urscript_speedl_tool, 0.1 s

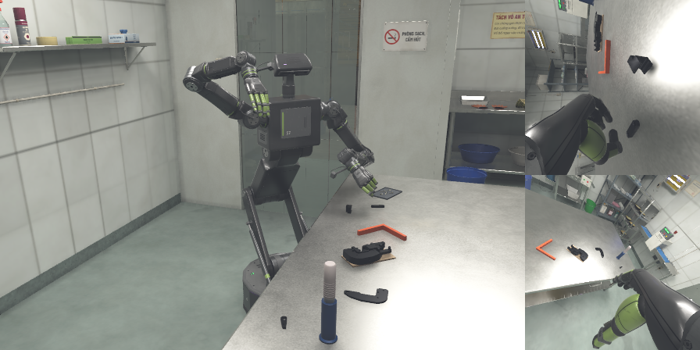R -14 277 1714, 0 100 0, 39 0 -92, 96, tips 15 -12 123, 21 106 124, 4 106 125, -13 107 122, -28 104 102. L 488 691 1874, 66 75 -5, 7 0 100, 5, tips 18 -32 104, 18 -62 105, 7 -43 69, -10 -40 62, -20 -39 55. Base. Camera 749, -1 30 95, 100 2 0

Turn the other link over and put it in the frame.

speedl(in_tool([0.000, 0.000, 0.000, 0.00, 0.00, 0.00]), a=5) # right
rq_move(0) # right
set_thumb([0.000, 0.000, 0.000]) # right
set_index([0.000, 0.000, 0.000]) # right
set_middle([0.000, 0.000, 0.000]) # right
set_ring([0.000, 0.000, 0.000]) # right
set_little([0.000, 0.000, 0.000]) # right
speedl(in_tool([-0.037, 0.004, 0.018, -0.01, 0.64, -0.04]), a=5) # left
rq_move(223) # left
set_thumb([-0.001, 0.037, 0.009]) # left
set_index([-0.005, -0.029, 0.010]) # left
set_middle([0.000, 0.000, 0.030]) # left
set_ring([0.000, 0.005, 0.020]) # left
set_little([-0.004, 0.000, 0.018]) # left
set_base([0.000, 0.000, 0.00])
